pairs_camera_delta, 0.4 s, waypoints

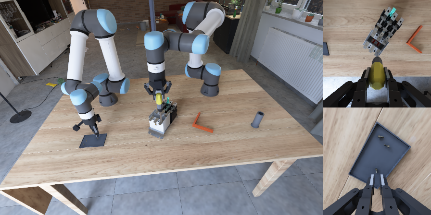R -399 156 948, 6 77 64, -57 -50 65, 12. L -14 -58 782, 6 75 66, 100 -9 2, 30. Camera 760, -6 -76 -65

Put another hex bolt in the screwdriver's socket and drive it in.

R: position x=+0 y=+3 z=+2 rotation rx=-0.2 ry=+0.2 rz=+0.2 grip=+1 | L: position x=+0 y=+4 z=+3 rotation rx=+0.0 ry=-0.1 rz=+0.1 grip=-30
